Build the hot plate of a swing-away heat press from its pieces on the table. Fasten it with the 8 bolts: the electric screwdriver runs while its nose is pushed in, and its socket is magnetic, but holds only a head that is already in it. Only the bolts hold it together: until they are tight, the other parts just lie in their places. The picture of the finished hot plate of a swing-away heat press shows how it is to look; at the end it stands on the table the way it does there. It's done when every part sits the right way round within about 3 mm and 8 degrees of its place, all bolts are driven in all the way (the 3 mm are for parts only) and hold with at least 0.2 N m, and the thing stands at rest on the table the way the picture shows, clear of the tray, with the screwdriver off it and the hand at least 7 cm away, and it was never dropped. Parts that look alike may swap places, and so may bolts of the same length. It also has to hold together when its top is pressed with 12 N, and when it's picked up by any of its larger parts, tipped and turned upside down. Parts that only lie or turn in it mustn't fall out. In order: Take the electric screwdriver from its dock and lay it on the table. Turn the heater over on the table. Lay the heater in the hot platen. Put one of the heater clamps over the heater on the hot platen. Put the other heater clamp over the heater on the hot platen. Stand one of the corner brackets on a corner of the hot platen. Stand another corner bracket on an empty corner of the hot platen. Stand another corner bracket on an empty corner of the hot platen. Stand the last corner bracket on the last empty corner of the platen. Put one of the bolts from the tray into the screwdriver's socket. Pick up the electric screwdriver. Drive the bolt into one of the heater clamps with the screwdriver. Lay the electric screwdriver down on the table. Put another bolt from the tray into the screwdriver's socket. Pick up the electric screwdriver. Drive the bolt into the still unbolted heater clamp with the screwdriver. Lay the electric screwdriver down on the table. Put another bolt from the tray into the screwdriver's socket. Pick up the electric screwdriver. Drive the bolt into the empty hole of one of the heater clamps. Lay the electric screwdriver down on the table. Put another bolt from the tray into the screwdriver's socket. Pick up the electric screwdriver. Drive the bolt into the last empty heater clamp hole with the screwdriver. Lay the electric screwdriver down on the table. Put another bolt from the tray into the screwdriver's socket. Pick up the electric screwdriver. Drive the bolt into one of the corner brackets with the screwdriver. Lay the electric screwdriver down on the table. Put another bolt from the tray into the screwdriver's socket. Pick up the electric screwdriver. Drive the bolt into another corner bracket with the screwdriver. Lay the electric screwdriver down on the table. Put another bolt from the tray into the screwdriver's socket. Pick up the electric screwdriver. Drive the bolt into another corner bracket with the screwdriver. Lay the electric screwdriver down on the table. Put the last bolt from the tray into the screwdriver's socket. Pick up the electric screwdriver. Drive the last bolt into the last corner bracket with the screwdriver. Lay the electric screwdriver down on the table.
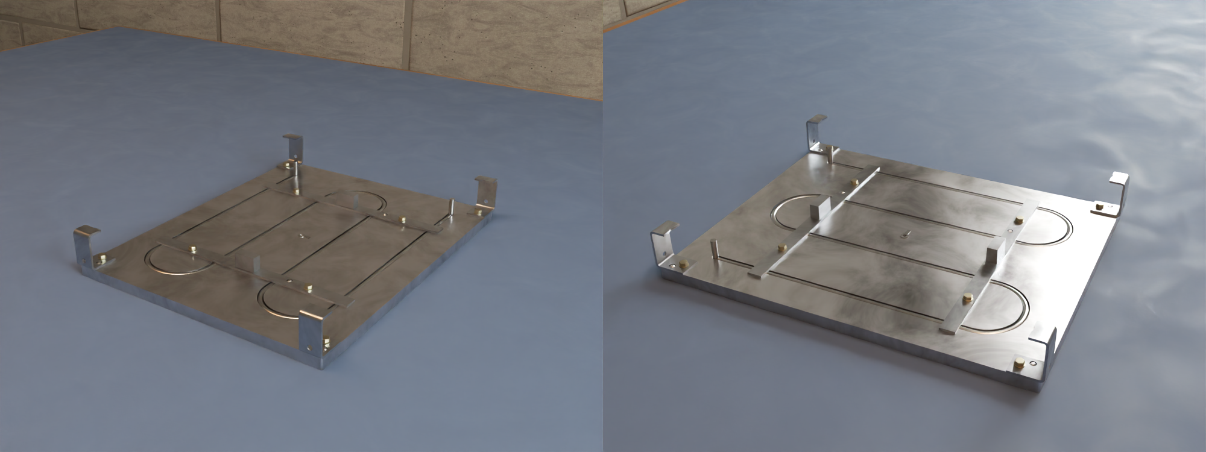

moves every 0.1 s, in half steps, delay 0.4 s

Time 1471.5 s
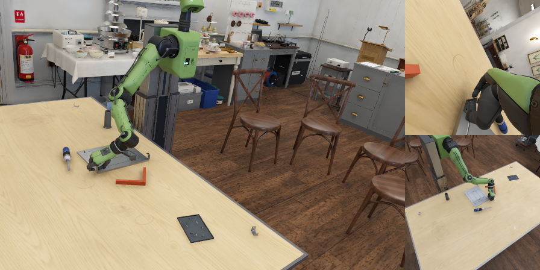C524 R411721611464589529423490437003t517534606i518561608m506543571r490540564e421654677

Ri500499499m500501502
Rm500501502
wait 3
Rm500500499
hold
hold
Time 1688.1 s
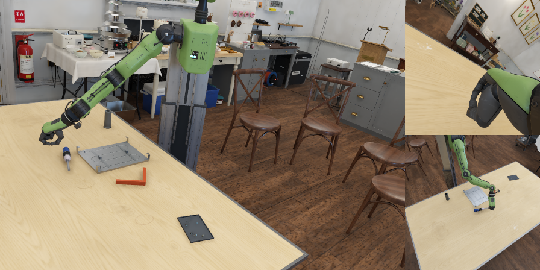C524 R363695605487599511404490473000t518540606i520552607m506544565r490542557e411633677

hold
R502500498
hold
hold
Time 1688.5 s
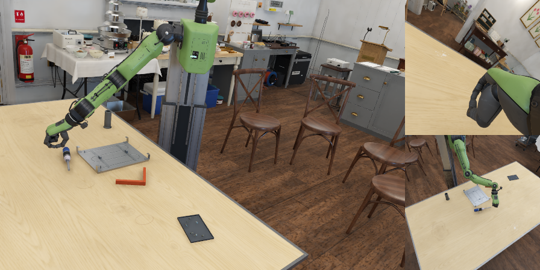C524 R371693597490599508406493466000t518540606i520552607m506544565r490542557e415634673

hold
hold
B500500500
R500504500
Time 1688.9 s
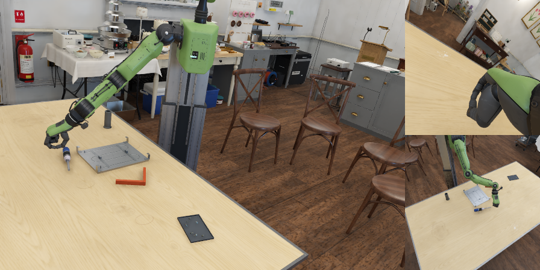C524 R371693597490599509407494465000t518540606i520552607m506544565r490542557e415634673

R500518500e500518500
R502534500e500538500
R500550500e500552502
R500554498e500556500
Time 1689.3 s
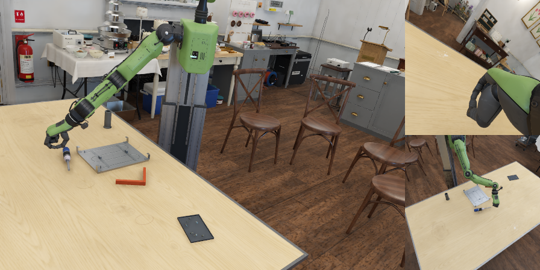C524 R371693597490599509407494465000t518540606i520552607m506544565r490542557e415634673

R500556498e500558500
R502550498e498556500
R500538500e498548502
R500520500
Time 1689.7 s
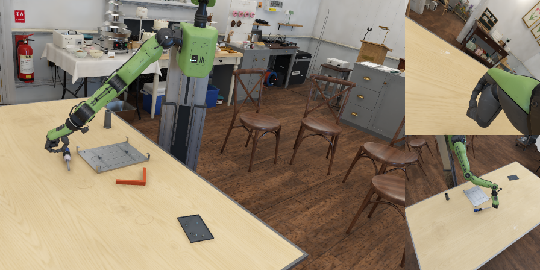C524 R371700597490599508407494465000t518540606i520552607m506544565r490542557e415640673

hold
hold
hold
hold
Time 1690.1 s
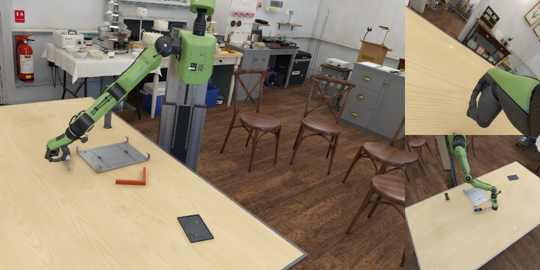C524 R372710597491599508407494465000t518540606i520552607m506544565r490542557e415650673

hold
hold
hold
hold
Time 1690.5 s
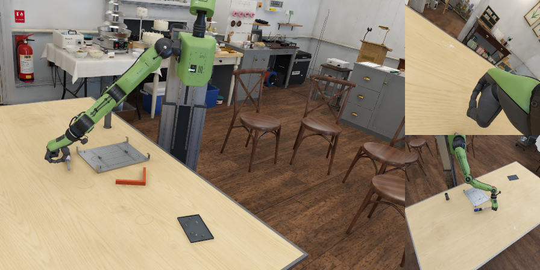C524 R371711597490599508407494465000t518540606i520552607m506544565r490542557e415651673

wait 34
Rt501502499
hold
hold
hold
hold
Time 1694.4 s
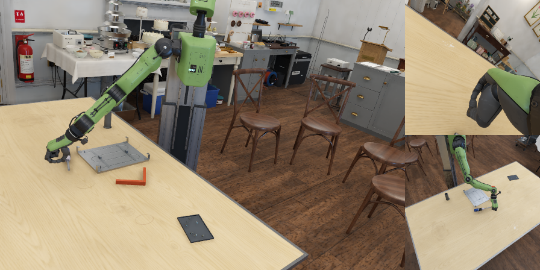C524 R371711597490599508407494465000t518540606i520552607m506544565r490542557e415651673

hold
R506504499
R516510499500500498500
R530518501501498496500
R538524502503498494500
R542528505503500494500
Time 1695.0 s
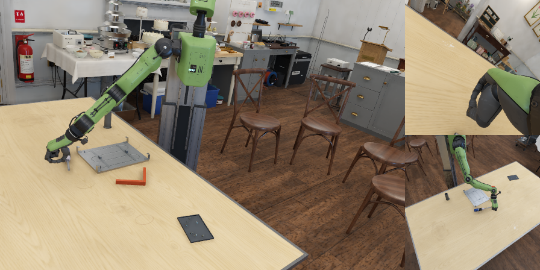C524 R371711597490599508407494465000t518540606i520552607m506544565r490542557e415651673

R544530505501500492500
R535528508501500494500
R525524510503500496500
R512520510
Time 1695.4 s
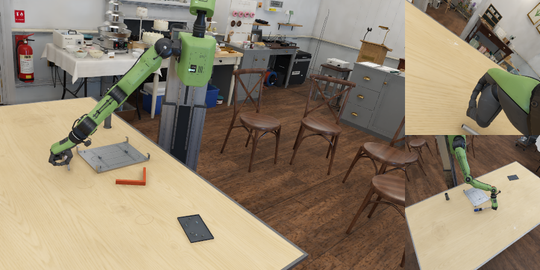C524 R377714597493599509407497464000t518540606i520552607m506544565r490542557e417653674

R505516507
R501510504500500500500
R500506502
hold
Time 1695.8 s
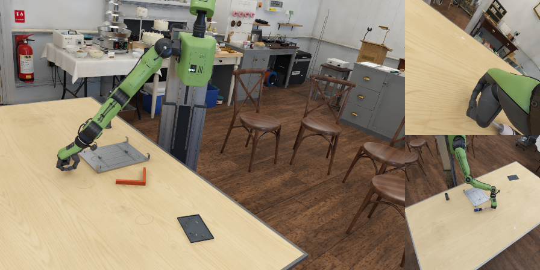C524 R384720599498599510407502464000t518540606i520552607m506544565r490542557e420656675

hold
hold
hold
hold
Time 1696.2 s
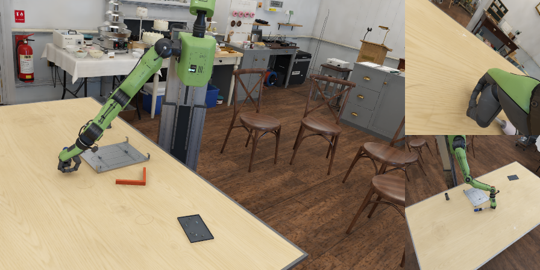C524 R384722600498599511407502464000t518540606i520552607m506544565r490542557e421657675

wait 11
Rt500502499
hold
hold
R499498504
R497498508500500502500
R496498510
R497500508500500502500
R499500506500500502500
R499500506
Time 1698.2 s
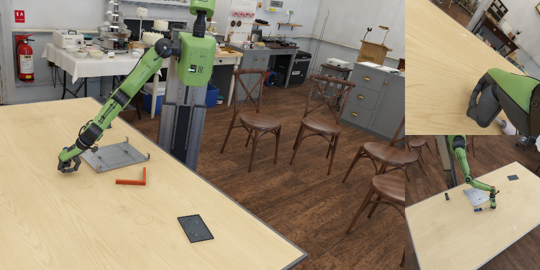C524 R384722600498599511407502464000t518540606i520552607m506544565r490542557e420657676

R497500506
R497500506500500502500
hold
R499502504
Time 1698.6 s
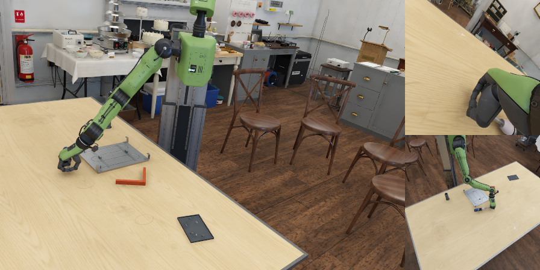C524 R384722602497599510407501464000t518540606i520552607m506544565r490542557e420657678

R500502502
hold
R500504502
R497504504
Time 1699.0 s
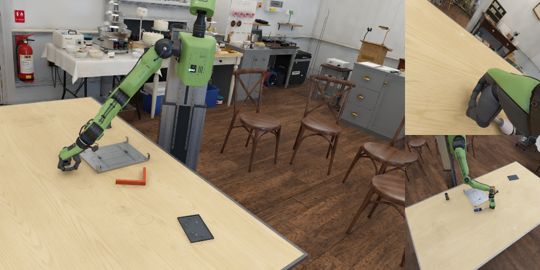C524 R383722603496599510407500463000t519539606i520552607m506544565r490542557e419657679

R500504502496500501500
R500502502492500501500t499502499
R500500502484500501500
R498498502477502502500
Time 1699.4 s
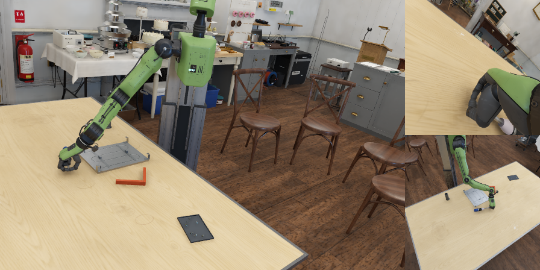C524 R383723603496599510407500463000t519539606i520552607m506544565r490542557e419657679

R496498501478502500500
R496498501480500501500t499502500
R494498499484500499500
R492500499490500500500
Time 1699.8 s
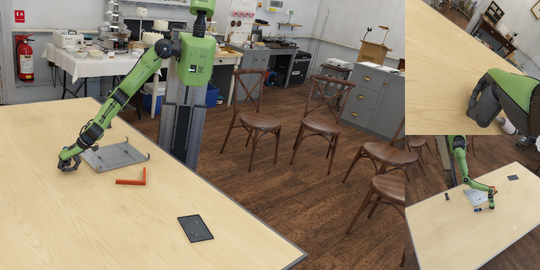C524 R383723603496600504407498464000t519539606i520552607m506544565r490542557e418658682

R490502498t500504498i500498500
R490502498
R490500498t500504498
R492498499t500504498
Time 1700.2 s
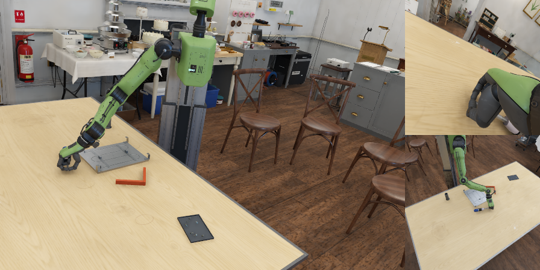C524 R382723603496599490407492465000t518539606i520551606m506544565r490542557e415657688

R492498499500500502500
R492500499
R492502499
R492502501
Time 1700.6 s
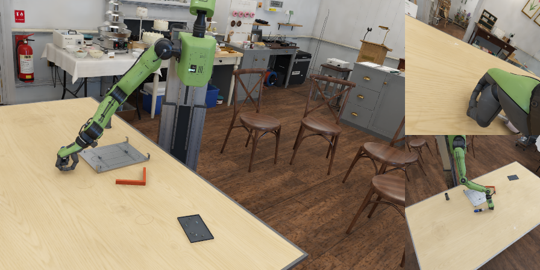C524 R380723602496599488407492465000t518540606i520551607m506544565r490542557e414657688

hold
R498500502
hold
hold
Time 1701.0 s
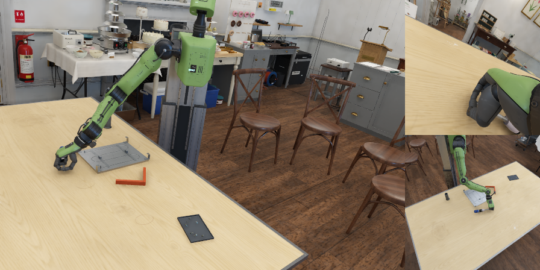C524 R378723601495599488407491465000t518540606i520551607m506544565r490542557e414657687

hold
hold
hold
R500500500
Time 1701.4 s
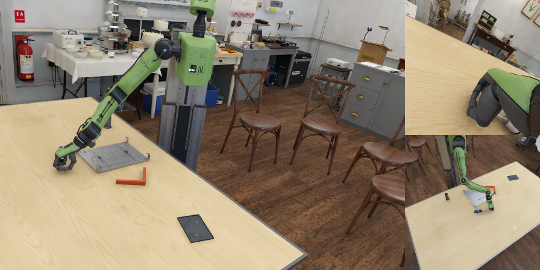C524 R378723601495599488407491465000t518541606i520551607m506544565r490542557e414657687

R503500496502500500500
R503500494504500501500
R505500493506500501500
Rt500504498
hold
Ri500497498
